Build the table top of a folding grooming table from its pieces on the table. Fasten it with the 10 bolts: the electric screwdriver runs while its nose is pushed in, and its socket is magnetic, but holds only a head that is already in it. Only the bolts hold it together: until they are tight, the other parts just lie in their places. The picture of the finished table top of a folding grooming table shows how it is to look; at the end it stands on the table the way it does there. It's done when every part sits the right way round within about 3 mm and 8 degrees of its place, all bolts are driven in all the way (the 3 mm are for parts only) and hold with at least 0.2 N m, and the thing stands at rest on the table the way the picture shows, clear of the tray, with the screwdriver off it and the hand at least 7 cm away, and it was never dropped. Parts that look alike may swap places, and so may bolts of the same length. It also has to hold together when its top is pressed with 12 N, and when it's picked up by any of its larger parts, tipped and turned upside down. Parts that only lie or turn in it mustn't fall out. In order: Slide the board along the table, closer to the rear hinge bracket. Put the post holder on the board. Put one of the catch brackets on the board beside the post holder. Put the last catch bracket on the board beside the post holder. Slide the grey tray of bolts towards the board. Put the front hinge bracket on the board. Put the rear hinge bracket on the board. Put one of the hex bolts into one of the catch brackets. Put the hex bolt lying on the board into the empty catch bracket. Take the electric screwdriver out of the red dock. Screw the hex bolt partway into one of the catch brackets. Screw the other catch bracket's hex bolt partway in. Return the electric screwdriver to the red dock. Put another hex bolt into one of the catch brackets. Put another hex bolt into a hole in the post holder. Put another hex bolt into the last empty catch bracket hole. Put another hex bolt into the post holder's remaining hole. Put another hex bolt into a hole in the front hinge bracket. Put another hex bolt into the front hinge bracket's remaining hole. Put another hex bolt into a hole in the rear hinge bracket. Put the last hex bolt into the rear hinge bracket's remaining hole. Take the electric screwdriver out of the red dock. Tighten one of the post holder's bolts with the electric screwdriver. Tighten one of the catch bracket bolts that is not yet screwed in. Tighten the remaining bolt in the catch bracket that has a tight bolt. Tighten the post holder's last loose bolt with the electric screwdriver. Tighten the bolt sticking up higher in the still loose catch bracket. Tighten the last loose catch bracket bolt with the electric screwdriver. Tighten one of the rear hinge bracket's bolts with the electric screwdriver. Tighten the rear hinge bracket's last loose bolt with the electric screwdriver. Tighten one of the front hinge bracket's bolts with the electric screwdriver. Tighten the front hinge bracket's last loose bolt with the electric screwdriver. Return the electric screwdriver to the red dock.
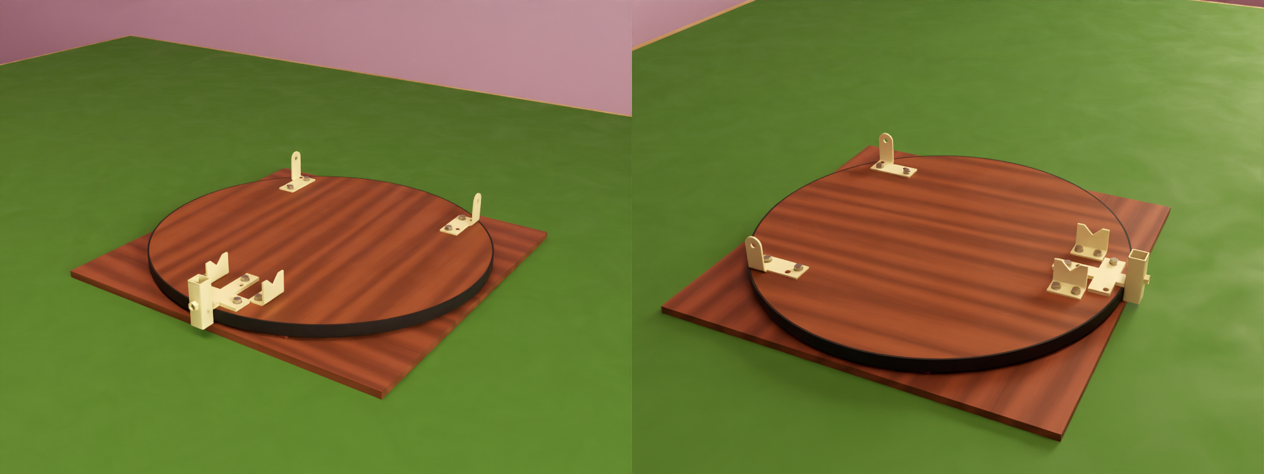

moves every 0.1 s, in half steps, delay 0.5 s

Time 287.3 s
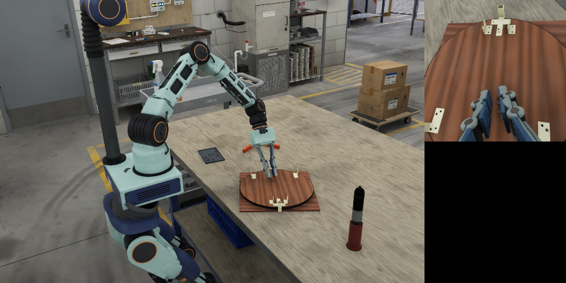C524 R548703614517581443404500472014e478582637

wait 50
R500500500496500500500
R500502502486500497500
R498504506470500492500
R497506510451498485500
R497510512437498480500
R497514510441498482500
R500516506457498487500
R500512502478498493500
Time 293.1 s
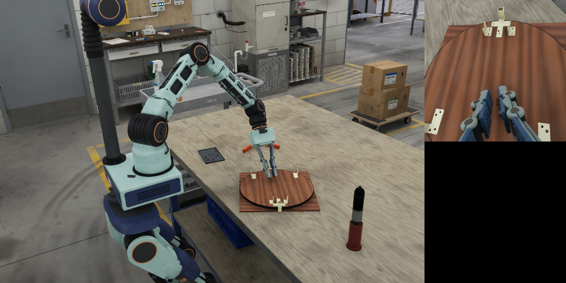C524 R548703614517578440404499472014e477584639

R500506500492500497500
hold
R500502498
hold
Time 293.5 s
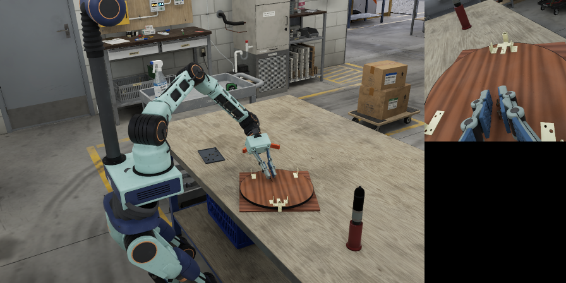C524 R547705615525547415404499471014e471610654

hold
hold
hold
hold
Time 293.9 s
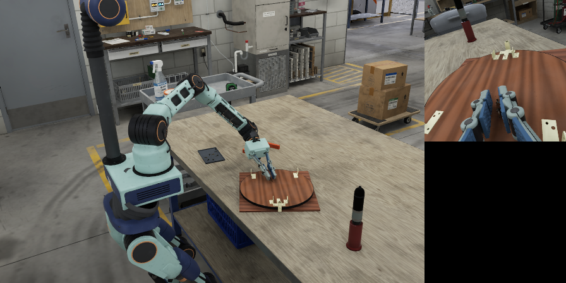C524 R548706616526537411404499471013e470618655

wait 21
R500502500
R500504502
R500506502
R500506500
hold
hold
hold
